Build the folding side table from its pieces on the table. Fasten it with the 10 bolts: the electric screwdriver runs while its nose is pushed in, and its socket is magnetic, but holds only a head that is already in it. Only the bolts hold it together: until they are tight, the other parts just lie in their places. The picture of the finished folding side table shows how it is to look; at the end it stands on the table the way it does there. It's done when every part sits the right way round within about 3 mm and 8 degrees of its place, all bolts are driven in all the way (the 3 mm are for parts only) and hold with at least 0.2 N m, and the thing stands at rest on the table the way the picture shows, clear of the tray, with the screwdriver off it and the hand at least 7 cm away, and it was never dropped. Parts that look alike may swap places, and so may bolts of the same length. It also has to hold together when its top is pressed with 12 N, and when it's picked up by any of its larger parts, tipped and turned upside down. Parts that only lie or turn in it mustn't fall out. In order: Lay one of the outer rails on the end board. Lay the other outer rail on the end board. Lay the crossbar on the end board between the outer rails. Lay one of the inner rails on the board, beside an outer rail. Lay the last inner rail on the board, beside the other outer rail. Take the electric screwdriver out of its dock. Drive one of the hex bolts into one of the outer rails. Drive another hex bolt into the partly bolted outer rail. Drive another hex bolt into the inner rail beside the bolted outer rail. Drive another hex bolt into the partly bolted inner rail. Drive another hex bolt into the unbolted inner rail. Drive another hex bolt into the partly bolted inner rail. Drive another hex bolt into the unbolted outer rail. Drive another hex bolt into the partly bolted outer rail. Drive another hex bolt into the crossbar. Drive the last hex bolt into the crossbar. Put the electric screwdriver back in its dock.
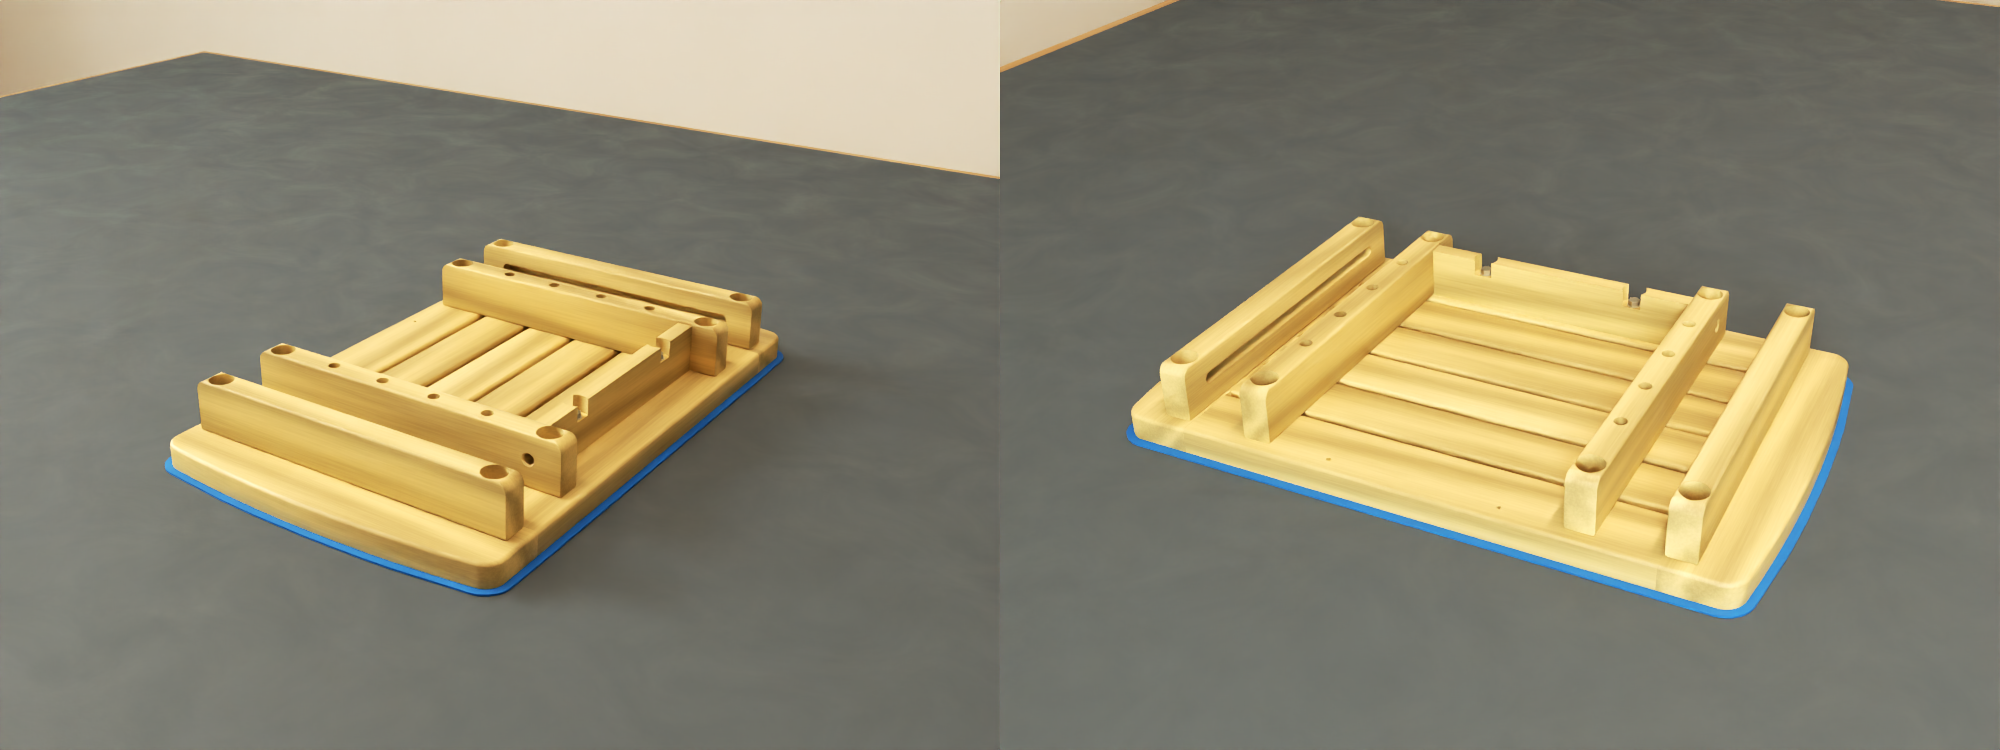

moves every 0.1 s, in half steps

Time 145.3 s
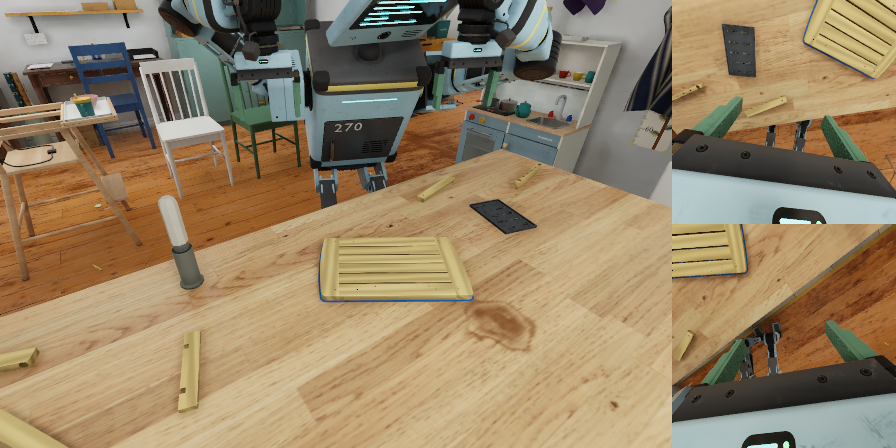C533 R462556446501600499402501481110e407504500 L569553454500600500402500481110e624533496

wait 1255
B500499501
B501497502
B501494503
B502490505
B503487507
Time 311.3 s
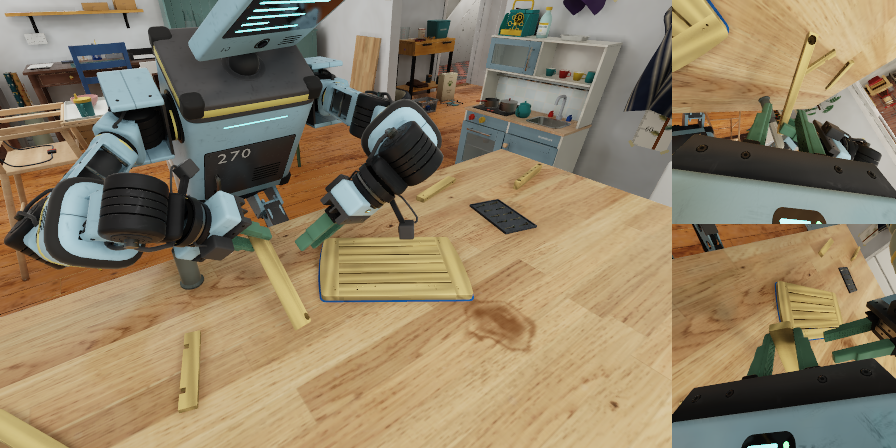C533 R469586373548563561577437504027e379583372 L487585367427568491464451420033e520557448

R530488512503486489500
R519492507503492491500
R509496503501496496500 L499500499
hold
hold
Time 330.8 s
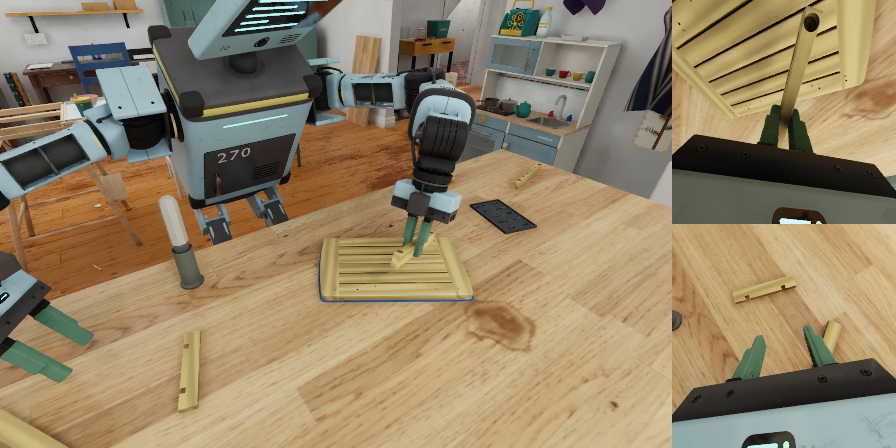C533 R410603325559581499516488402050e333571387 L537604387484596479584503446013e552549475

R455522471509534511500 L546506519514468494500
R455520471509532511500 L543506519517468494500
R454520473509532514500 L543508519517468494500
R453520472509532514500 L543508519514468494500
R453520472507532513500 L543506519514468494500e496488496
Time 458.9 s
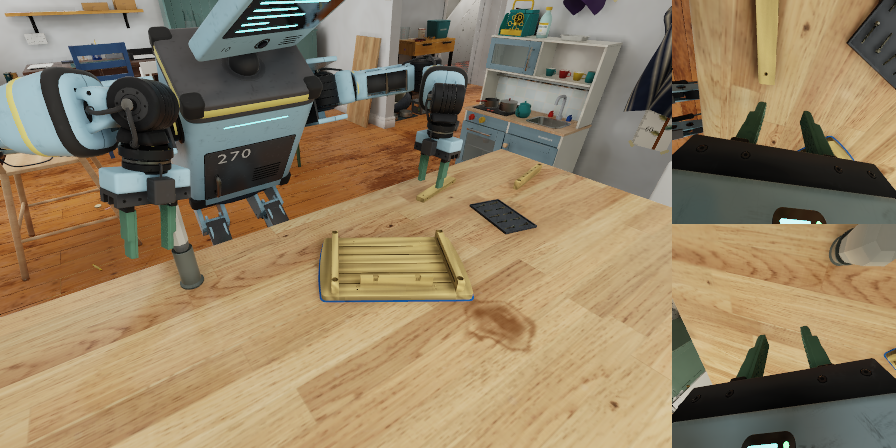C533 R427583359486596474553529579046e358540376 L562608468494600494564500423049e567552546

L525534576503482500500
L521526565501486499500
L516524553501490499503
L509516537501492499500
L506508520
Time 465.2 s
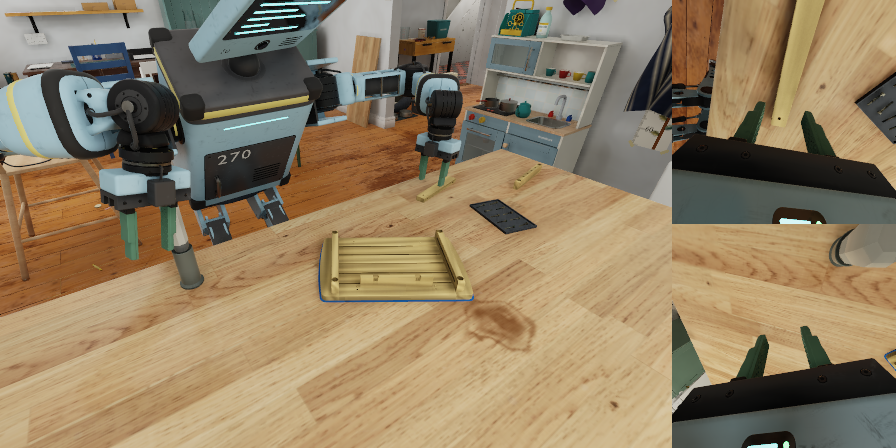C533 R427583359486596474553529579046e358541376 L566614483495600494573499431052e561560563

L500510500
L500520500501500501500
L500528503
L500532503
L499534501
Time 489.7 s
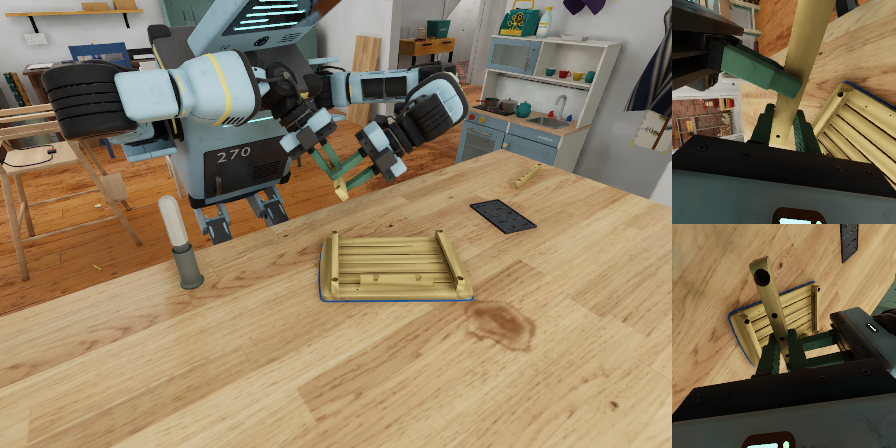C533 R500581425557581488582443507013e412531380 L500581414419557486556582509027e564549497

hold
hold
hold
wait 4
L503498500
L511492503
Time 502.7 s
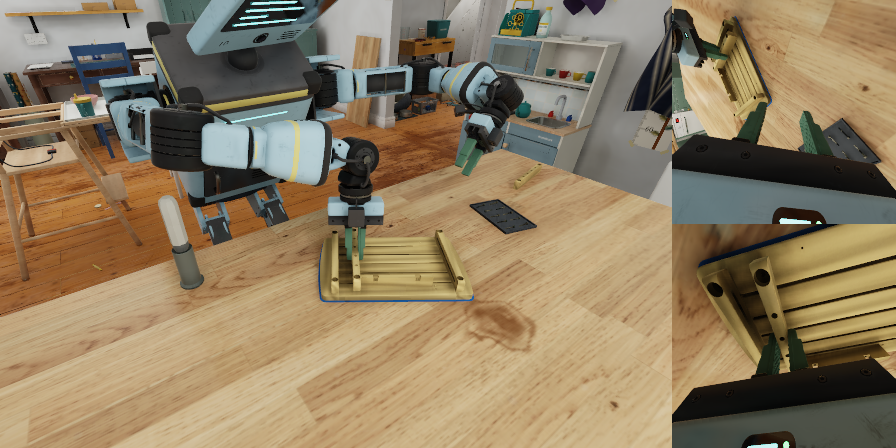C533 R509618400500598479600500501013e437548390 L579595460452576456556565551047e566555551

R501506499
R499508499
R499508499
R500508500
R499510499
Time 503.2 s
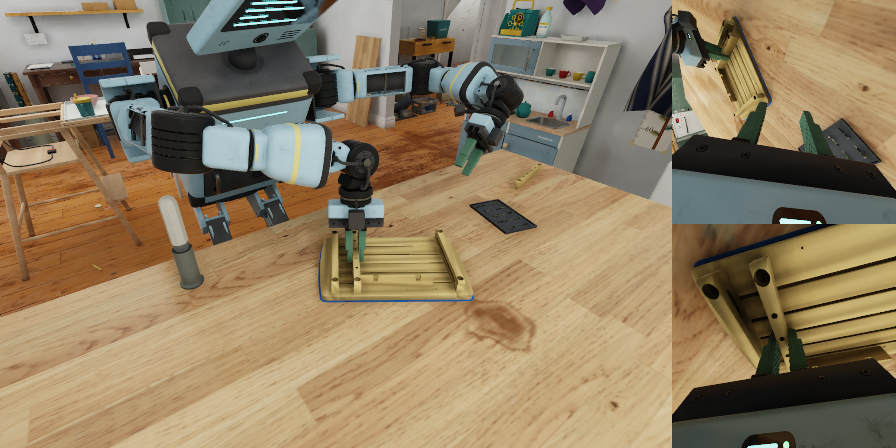C533 R509620400500598478600500502013e437549390 L579595460452576456556565551047e566555551

R499512499
R499512499501500501500
hold
hold
hold
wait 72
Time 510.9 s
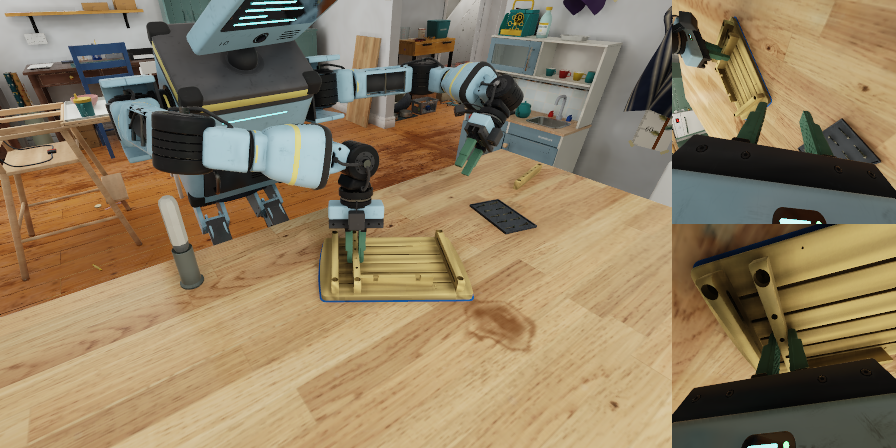C533 R509620400500598479600500502013e437549390 L579595460452576456556565551047e566555551

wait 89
R499506499
R499502499
R499500499500500500514
R500500500500500500512
hold
hold
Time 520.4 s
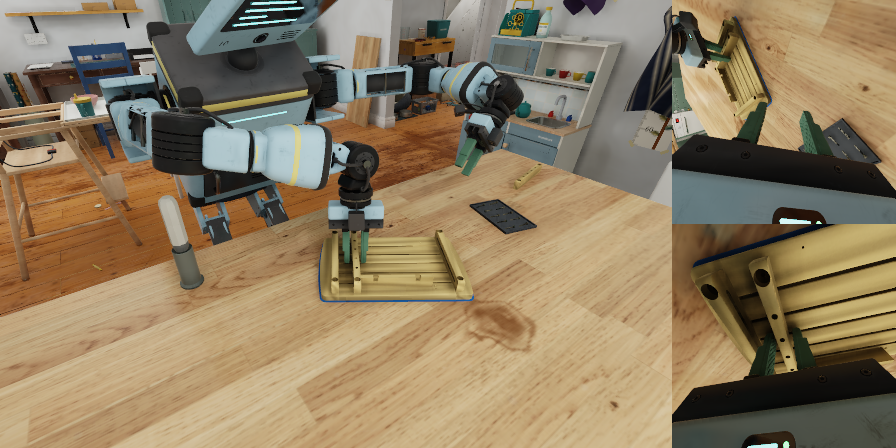C533 R509620400500598479600500502025e437549390 L579595460452576456556565551047e566555551

hold
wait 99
R500486500
R500462500
R499446499
R497444500
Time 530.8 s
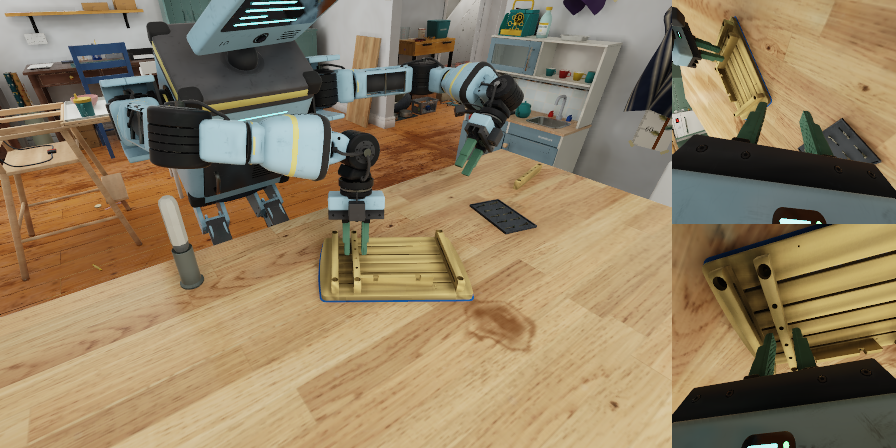C533 R509613400500598479600500502025e436546390 L579595460452576456556565551047e566555551

R499458501e497472503
R500480500
hold
hold
hold
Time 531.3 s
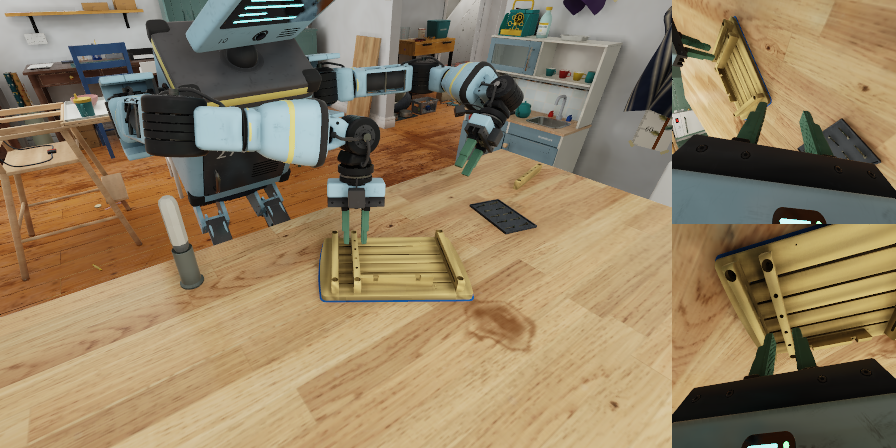C533 R509608400500598479600500502025e436542390 L579595460452576456556565551047e565554551

hold
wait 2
B500501500
B500505500
B500511500
B500517500
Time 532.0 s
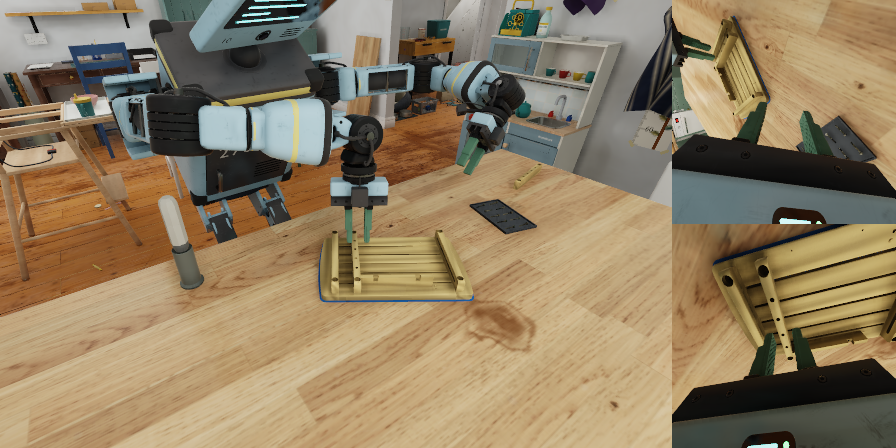C533 R511608402500598479600500502025e437542391 L581595462452576456556565551047e567554552

B500523500
B500527500
B500530500
B501533500
B501534499
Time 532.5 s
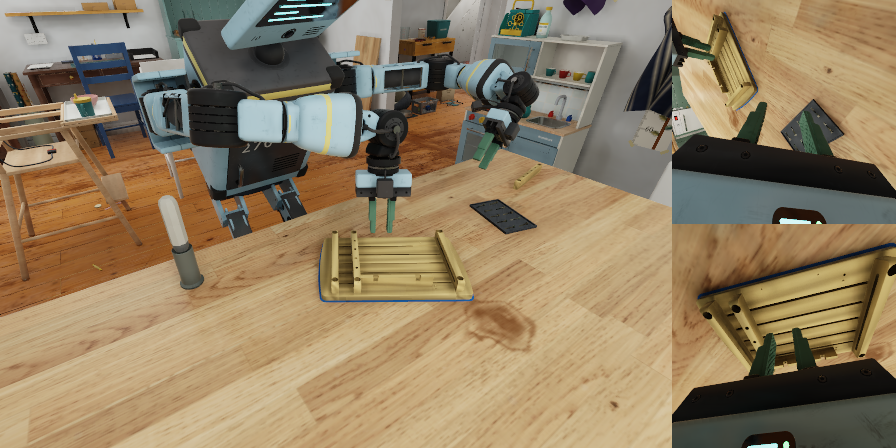C533 R525607411500598479600500502025e450542400 L595595471452576456556565551047e580554561

B500534499
B500533500
B500532500
B500529500
B500525500
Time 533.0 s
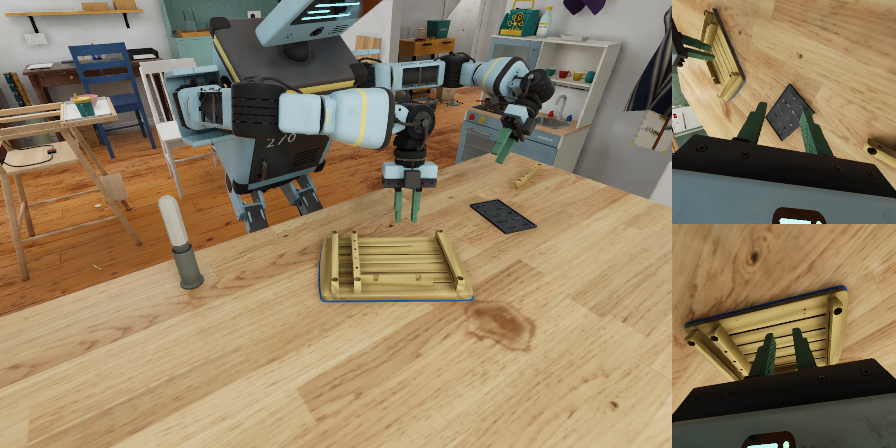C533 R539608421500598479600500501025e465542410 L609595481452576456556566551047e595554571

B500520500
B500515500
B500509500
hold
hold
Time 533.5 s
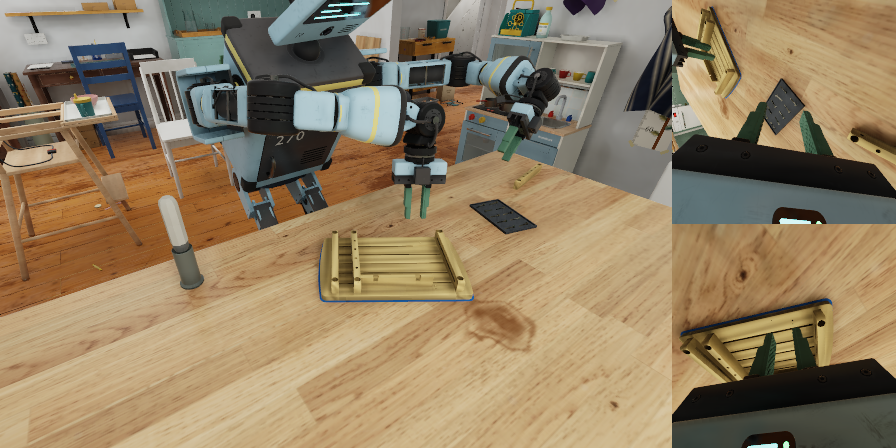C533 R544608424500598479600500501025e471542414 L614595484452576456556566551047e601554575

hold
hold
hold
hold
hold
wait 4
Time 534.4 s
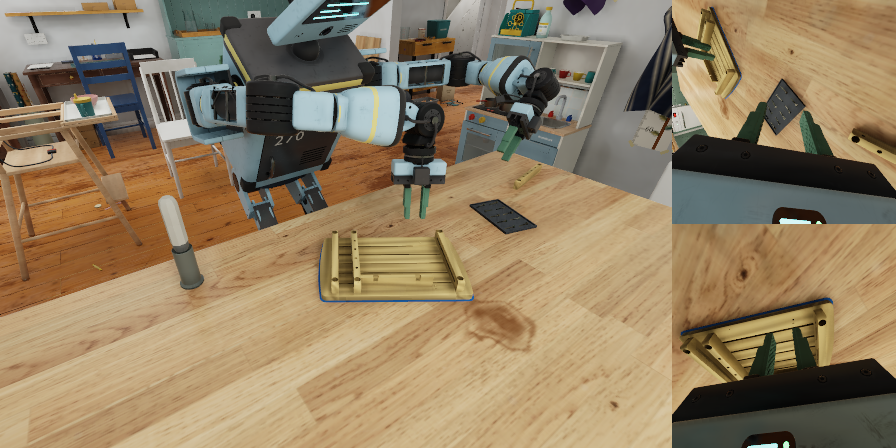C533 R544608424500598479600500501025e470542414 L614595484452576456556565551047e601554575

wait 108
R499500499
R491498495500502500500 L503502503500504497500
R481498488500504500500 L507504504500510494500
R465496478500506500500 L512506508500516492500
R451494470500508500500 L516510512500520489503
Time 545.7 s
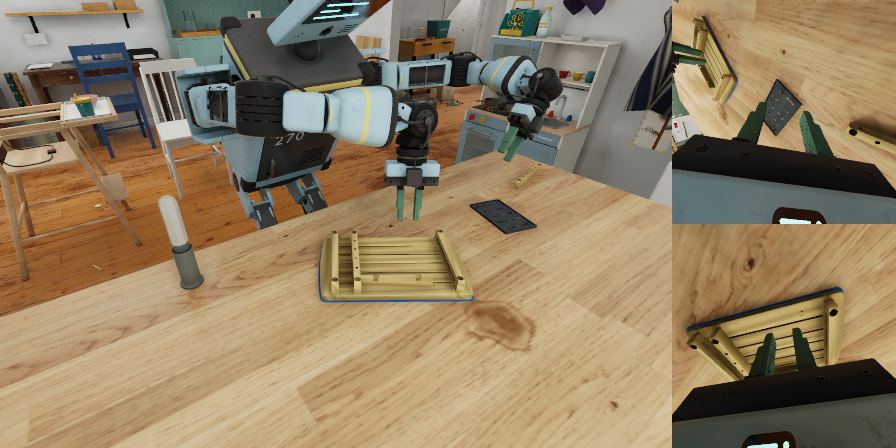C533 R538607420500598479600500498025e467542411 L616596486452578460563563546049e601554574

R440492462500510500500 L522512515500526486500
R431490457500512500500e437484465 L525514518501530484495
R428490454500514500500 L525516521501532484500e504498482
R428492454501514501500 L525516521500532483500
R428492457500512503500e433492475 L525516521500530483500
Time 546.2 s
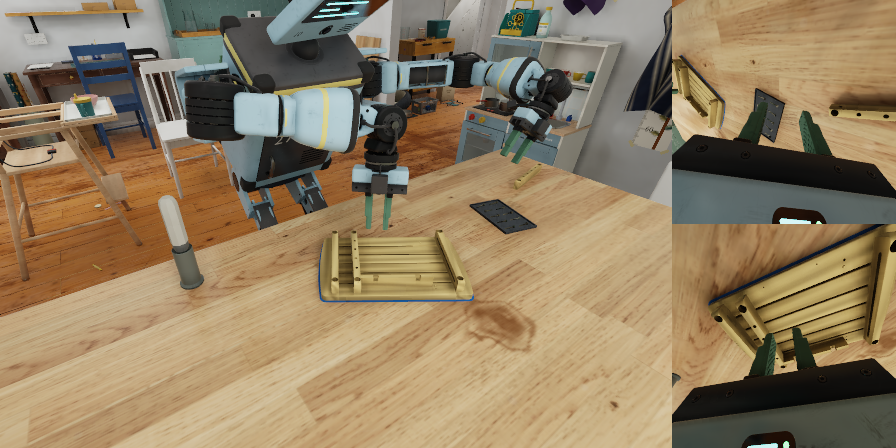C533 R519604408497598479599500486025e449540402 L622600491455585473582552524045e602554569

R430484455499512501500 L526510519500532483500
R427488455501514501500 L526514522500532483500
R425490454501514501500e426492485 L527514521501532482497
R427490455500512500500 L527514518501532482500
R427492455499512501500 L527516518500530483500
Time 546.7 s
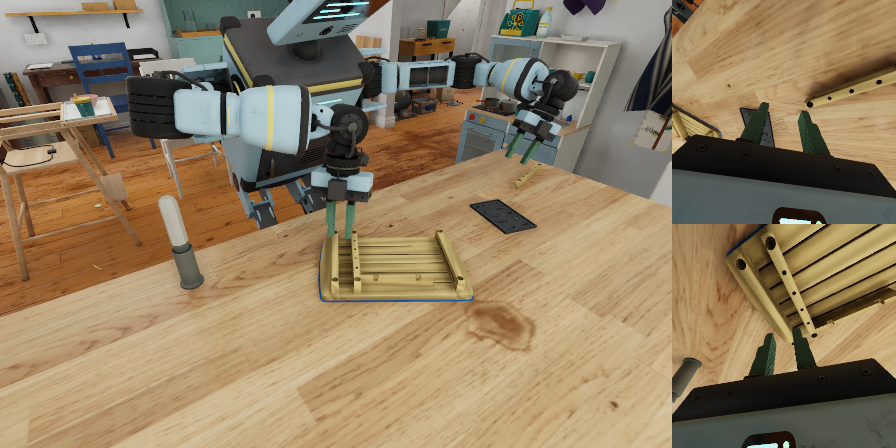C533 R499601396494598479597500474025e428537397 L630604496463592486593537497042e603554566

R427490455499514501500 L527516518500530483500
R425488457501514501500e426498499 L529516519500532483500
R425488454500512500500 L529516519500532483500e500494497
R425490454500512500500 L529514519500530483503
R428490454500514500500 L529512516500530483500
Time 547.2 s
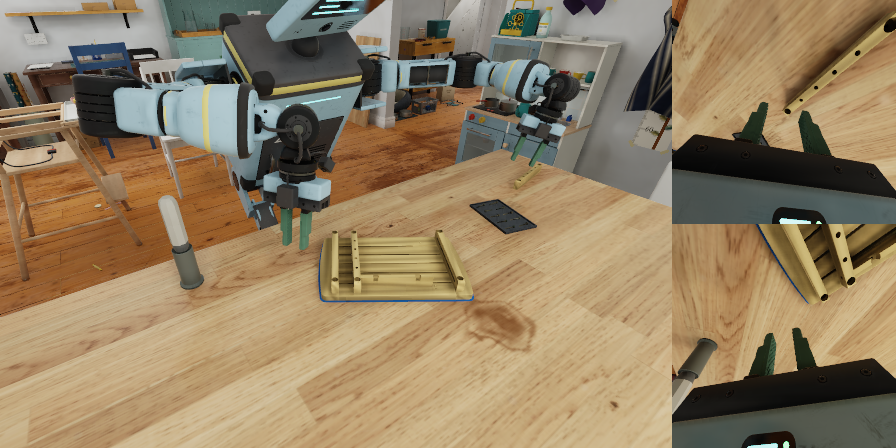C533 R478598383492598480593500462025e408536397 L638608502476597494592521468045e603553565

R430494455500514503500 L529514519502532483495
R430488455499512501500 L530512518501532482500
R425488457500512500500 L530512518500532483500
R425490457500512500500 L527512518500530483500
R428490457499512501500 L527512515500530483500
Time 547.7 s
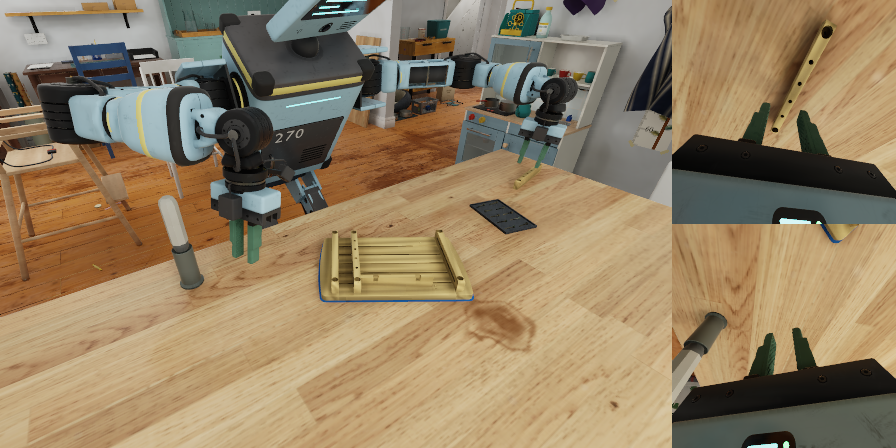C533 R458596371489598481587500451025e391540400 L646611507491600500581507442039e603554567

R438492463499512501500 L524510512500526486500
R448494470501510501500 L521508509498522487503
R464496480501506501500 L514506508500516492500
R478496488500504500500 L509504505500510494496
R490498493
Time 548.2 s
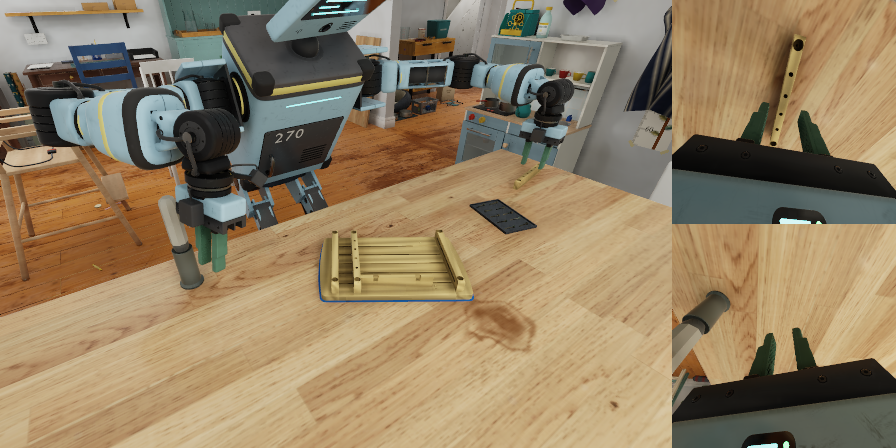C533 R447594364488598483584501446025e383542403 L650613509500600500571500429038e602555569

hold
L500500500
hold
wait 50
L500504500
L500510500
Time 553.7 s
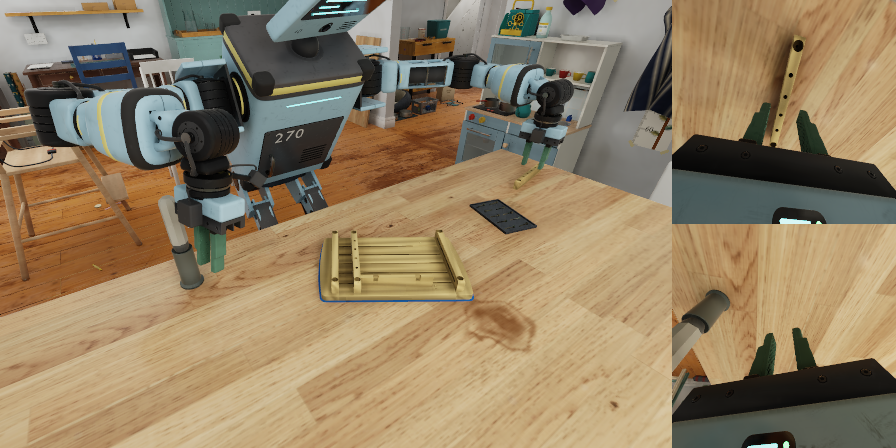C533 R447594364487598483584501445025e382542403 L650614509500600500571500429038e602555569

L499520501
L497528503
L499534501
L499534499
L499528499
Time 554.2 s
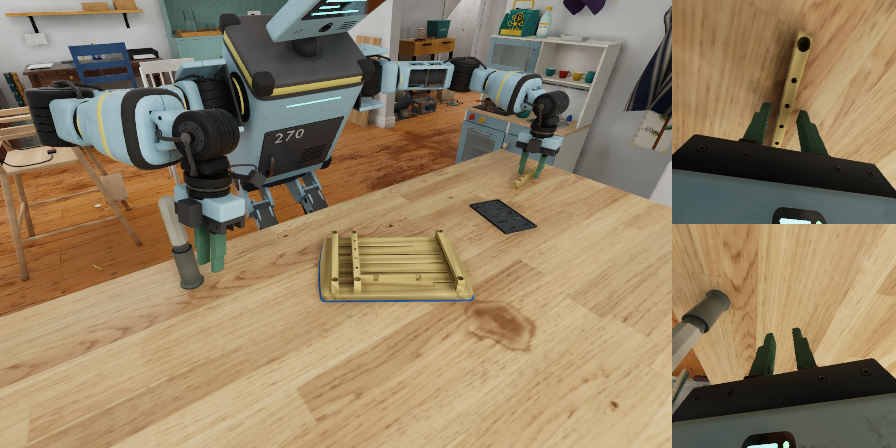C533 R447594364487598483584501445025e382542403 L650622509500600500571500429038e602557569

L500518500
L500510500
hold
hold
L500500500500500500462
hold
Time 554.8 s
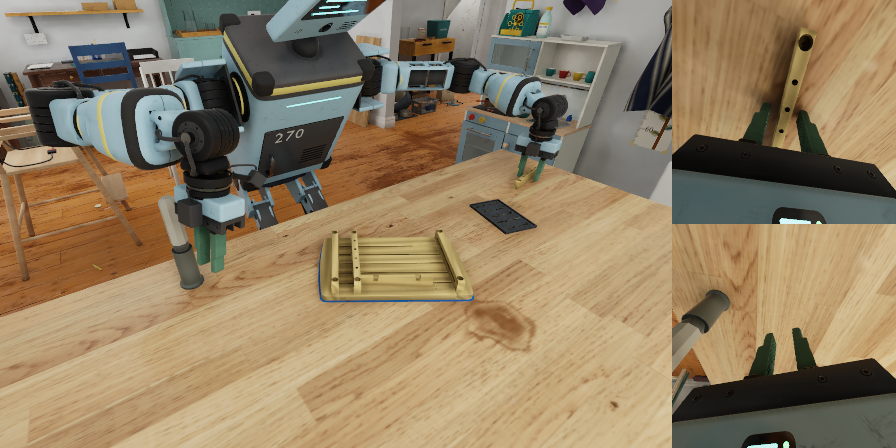C533 R447594364487598483584501445025e382542403 L650624509500600500571500429038e602557569

hold
hold
hold
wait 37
L500498500
L500488500
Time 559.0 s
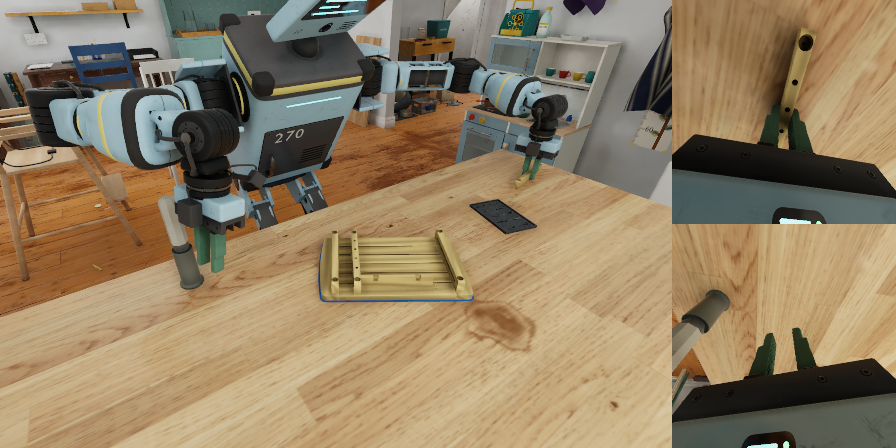C533 R447594364487598483584501445025e382542403 L650623509500600500571500429013e602557569

L500474500
L496454499
L490440493500498500500
L469448468500494500500
L449468443501488501500
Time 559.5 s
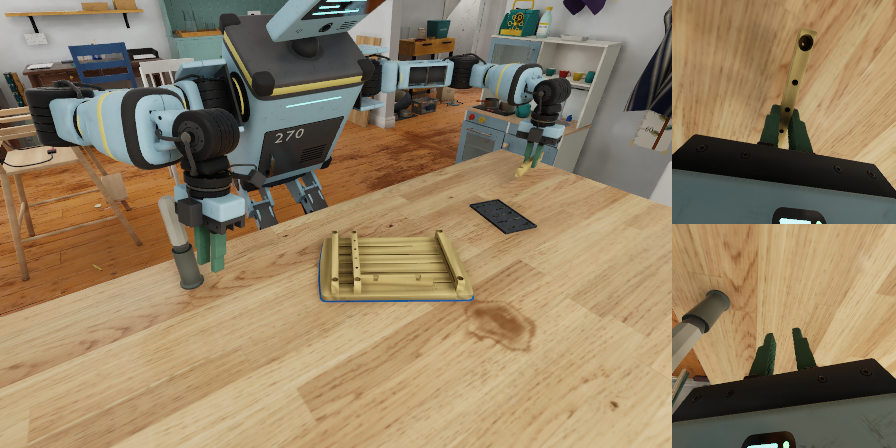C533 R447594364487598482584501445025e382542403 L645611504500600500573500432013e602555569

L439484425501486501500
L436494422500484500500e507492460
L433498423500484500500
L434498424500484500500
L433500428500486500500
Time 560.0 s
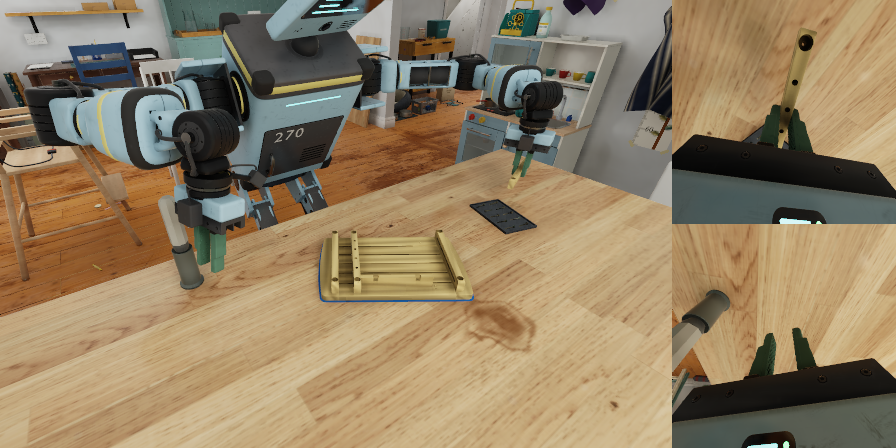C533 R447594364487598483584501445025e382541403 L627609483500600501583500444013e604554558

L433500431499486501500
L435498430499484501500e501492446
L433496428500484500500
L434498427500486500500
L434500427500486500500
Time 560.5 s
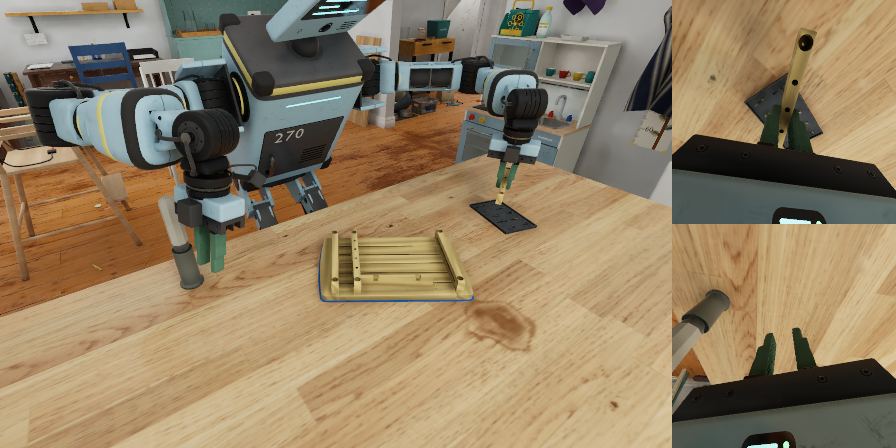C533 R447594364487598482584501445025e382542403 L608609463500600501590501456013e604553542

L433498428499484499500
L432496427497484500500
L430496428499484501500e481494427
L430498428500486500500
L433498428499486499500
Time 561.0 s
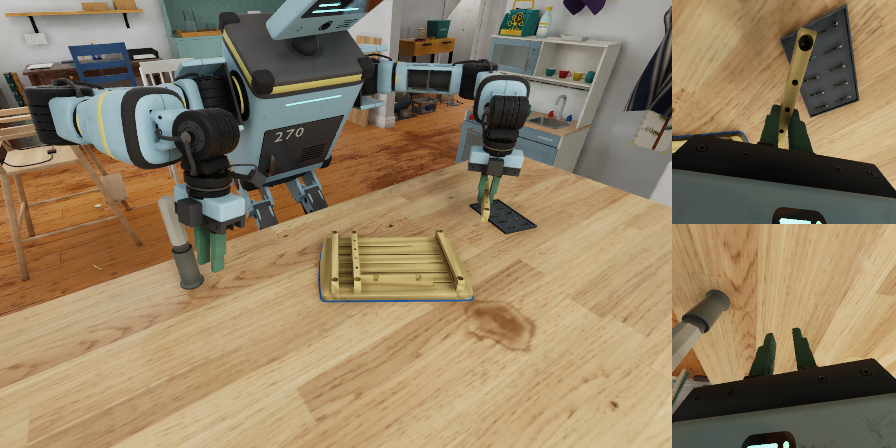C533 R447594364487598483584501445025e382541403 L589608443500600500595500470013e599552522

L435500430500484500500
L436498428500484500500
L434502427500484500500
L434502427499486499500
L434500427497486500500
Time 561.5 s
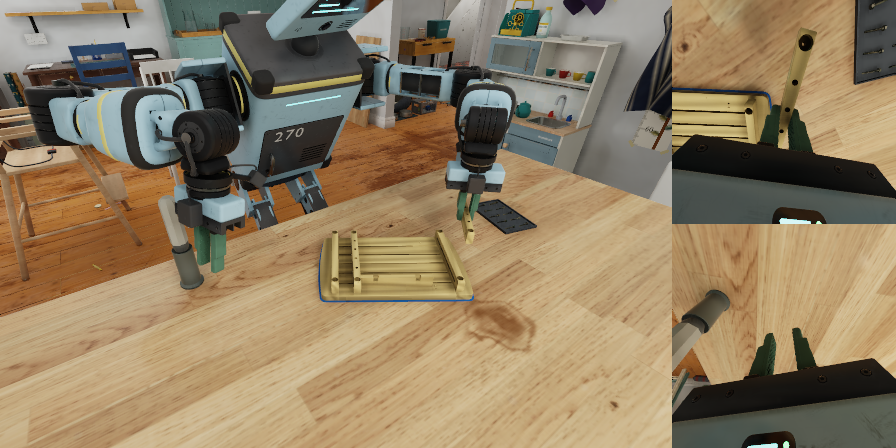C533 R447594364487598483584501445025e382541403 L571609423500600500599500485013e588553500

L433498425499484501500e437494427
L433498425500484500500
L432500424499486499500
L435506430499486499500
L451518448499490499500
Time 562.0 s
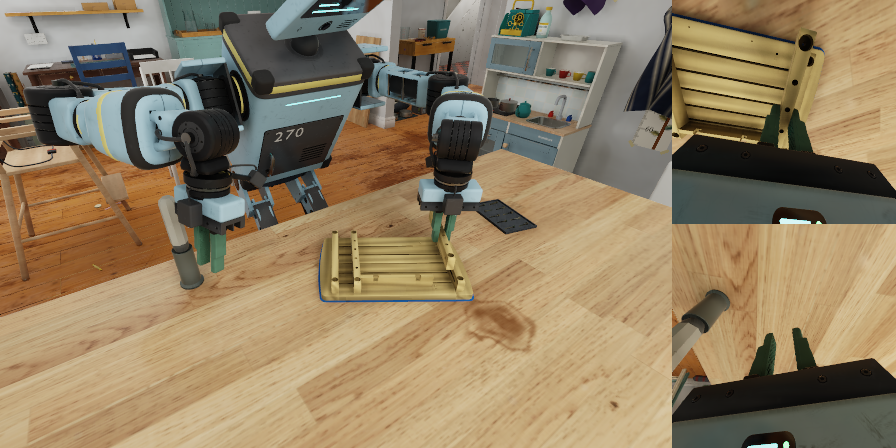C533 R447594364487598483584501445025e382541403 L553609403500600500600500499013e567553480

L468532470499494499500
L484538488
L493534496
L497524500
L497516500
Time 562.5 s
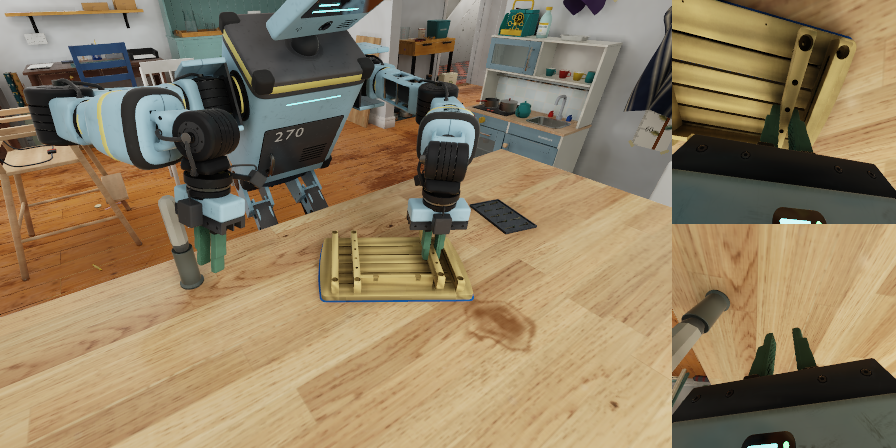C533 R447594364487598483584501446025e382541403 L549618400500600500600500501013e561557476

hold
hold
hold
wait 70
L499502501500498500500
L496502502
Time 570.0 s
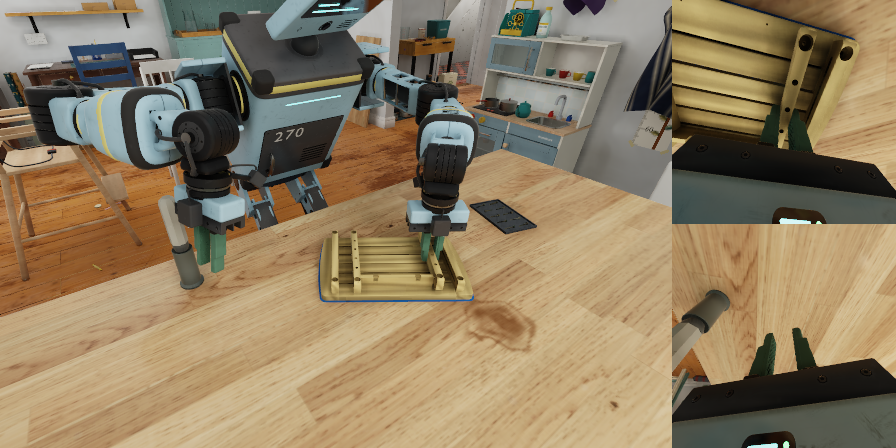C533 R447594364487598483584501445025e382541403 L549619400500600500600500501013e561558476

L494504500500498500500
L496504499
L500506500
L501506501
L500506503
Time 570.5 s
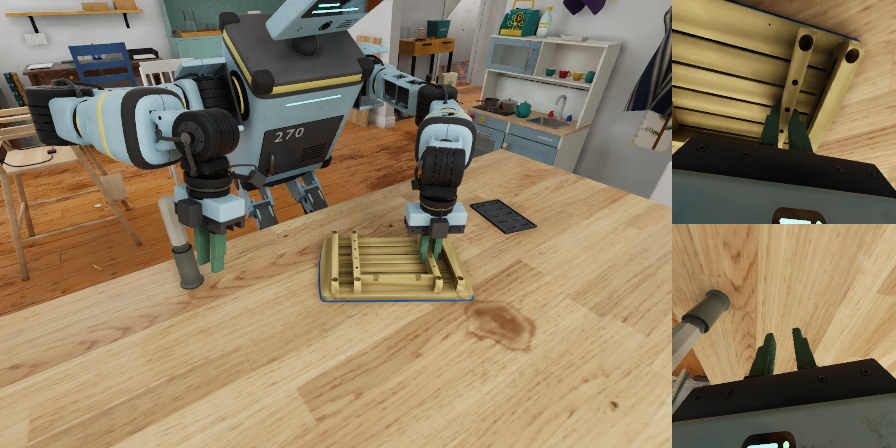C533 R447594364487598483584501445025e382541403 L548620400500600500600500502013e560559476

L500506500
L500508500
L500510500
L500512500
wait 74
L500510500
L499506499
L499502499
L500500500500500500514
